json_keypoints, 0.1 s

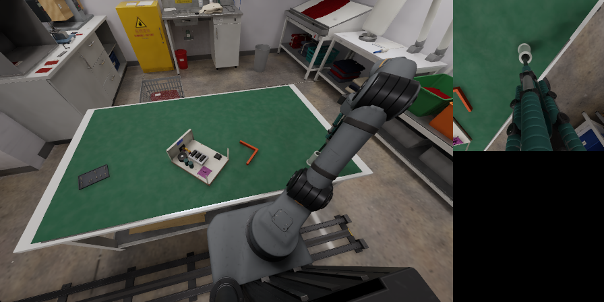R 375 -447 240, 1 1 -100, -26 -97 -1, 30. Base. Camera 12 152 770, 58 -13 -80, -22 -98 0
{"arm": {"points": [374.7, -448.0, 359.7, 382.0, -422.6, 239.9, 368.9, -471.1, 239.4]}, "base": [0.0, 0.0, 0.000]}

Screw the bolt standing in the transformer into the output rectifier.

{"arm": {"points": [376.2, -442.0, 362.7, 379.5, -431.0, 242.8, 374.1, -451.0, 242.6]}}
